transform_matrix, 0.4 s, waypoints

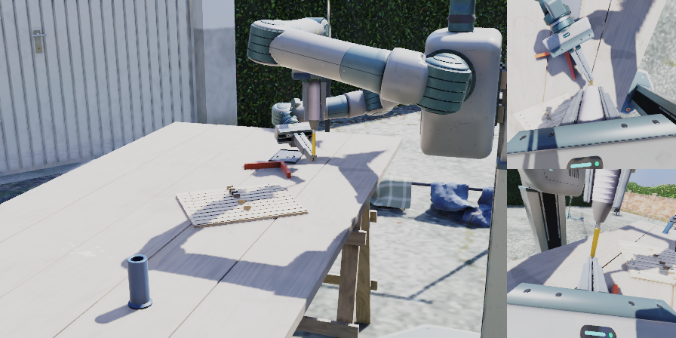R 480 -170 67, -61 72 -32, 76 65 0, 1. L 471 -159 197, 0 0 -100, -92 -40 1, 35. Base. Camera -41 1696 618, 34 -89 -29, -94 -35 -2
right matrix: -0.210 0.763 -0.611 0.480 0.245 0.646 0.723 -0.170 0.947 0.002 -0.322 0.067; gripper: 0.001
left matrix: 0.400 -0.916 -0.005 0.471 -0.916 -0.400 -0.002 -0.159 0.000 0.005 -1.000 0.197; gripper: 0.035
base: 0.000 0.000 0.000

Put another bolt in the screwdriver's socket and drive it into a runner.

right matrix: -0.314 0.763 -0.565 0.483 0.372 0.646 0.667 -0.173 0.874 0.000 -0.487 0.071; gripper: 0.000
left matrix: 0.401 -0.916 0.001 0.471 -0.916 -0.401 -0.004 -0.159 0.004 0.000 -1.000 0.199; gripper: 0.000
